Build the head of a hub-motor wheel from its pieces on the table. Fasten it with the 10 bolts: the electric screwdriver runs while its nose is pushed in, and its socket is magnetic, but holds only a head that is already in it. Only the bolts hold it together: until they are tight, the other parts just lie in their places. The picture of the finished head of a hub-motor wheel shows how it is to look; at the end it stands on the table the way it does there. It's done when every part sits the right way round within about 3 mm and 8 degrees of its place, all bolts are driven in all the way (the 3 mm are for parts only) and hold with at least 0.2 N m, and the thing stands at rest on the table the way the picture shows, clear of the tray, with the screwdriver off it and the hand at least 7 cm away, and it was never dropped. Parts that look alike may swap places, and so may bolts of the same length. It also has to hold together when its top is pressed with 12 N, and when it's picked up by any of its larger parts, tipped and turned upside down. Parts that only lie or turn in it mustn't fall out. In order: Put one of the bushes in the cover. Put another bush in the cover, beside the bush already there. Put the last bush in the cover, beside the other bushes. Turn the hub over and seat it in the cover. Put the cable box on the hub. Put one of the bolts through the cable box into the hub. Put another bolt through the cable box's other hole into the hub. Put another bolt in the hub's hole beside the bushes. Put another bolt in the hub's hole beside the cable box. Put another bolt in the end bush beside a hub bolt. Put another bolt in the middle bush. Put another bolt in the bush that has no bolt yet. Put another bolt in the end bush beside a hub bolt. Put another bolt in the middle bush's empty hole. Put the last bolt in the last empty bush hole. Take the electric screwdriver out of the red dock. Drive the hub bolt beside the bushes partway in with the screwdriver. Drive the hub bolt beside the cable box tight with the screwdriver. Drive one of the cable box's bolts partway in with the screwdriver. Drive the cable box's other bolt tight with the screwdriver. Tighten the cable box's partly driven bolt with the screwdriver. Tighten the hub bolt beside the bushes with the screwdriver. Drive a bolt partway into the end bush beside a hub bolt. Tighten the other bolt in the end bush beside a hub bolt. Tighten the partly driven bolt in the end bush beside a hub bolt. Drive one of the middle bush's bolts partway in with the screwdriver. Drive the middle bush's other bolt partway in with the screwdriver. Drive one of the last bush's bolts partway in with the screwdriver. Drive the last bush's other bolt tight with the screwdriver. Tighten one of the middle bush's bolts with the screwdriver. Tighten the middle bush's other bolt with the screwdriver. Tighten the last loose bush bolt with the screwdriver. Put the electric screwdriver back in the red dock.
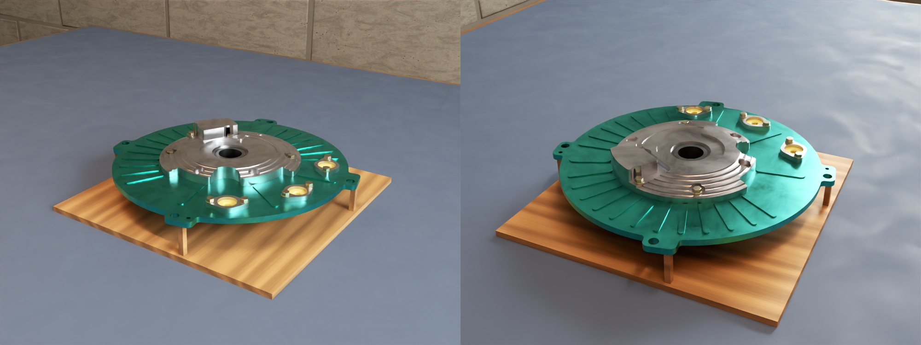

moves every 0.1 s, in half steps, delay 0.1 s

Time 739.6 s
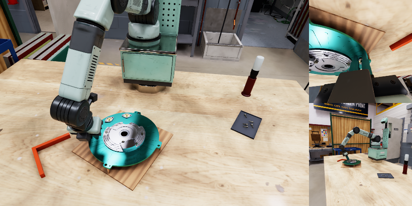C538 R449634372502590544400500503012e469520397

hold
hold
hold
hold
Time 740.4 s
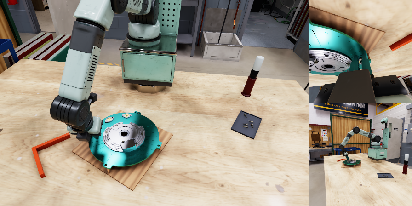C538 R449634372502590544400500503012e469520397

hold
hold
hold
hold
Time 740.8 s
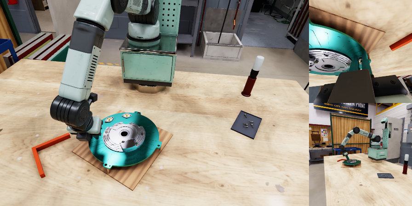C538 R449634372502590544400500503012e469520397

hold
hold
hold
hold
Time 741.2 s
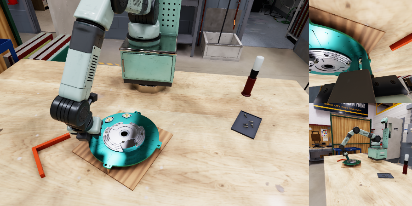C538 R449634372502590544400500503012e469520397

hold
hold
hold
hold
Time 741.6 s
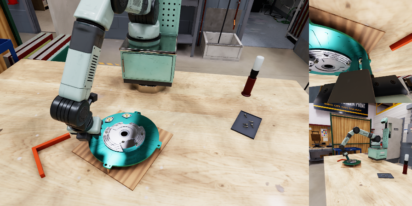C538 R449634372502590544400500503012e469520397

hold
hold
hold
hold
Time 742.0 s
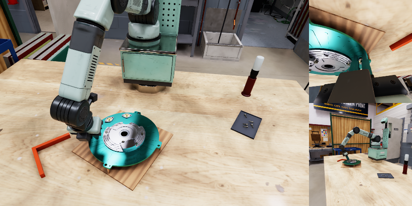C538 R449634372502590544400500503012e469520397

hold
hold
hold
hold
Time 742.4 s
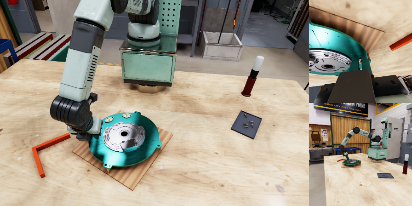C538 R449634372502590544400500503012e469520397

hold
hold
hold
hold
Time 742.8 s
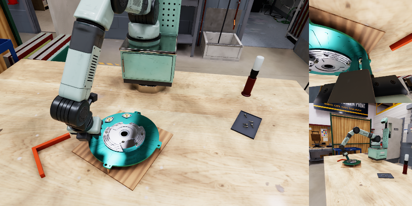C538 R449634372502590544400500503012e469520397

hold
hold
hold
hold
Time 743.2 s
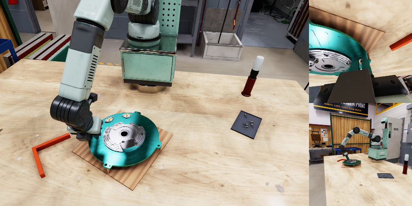C538 R449634372502590544400500503012e469520397

hold
hold
hold
hold
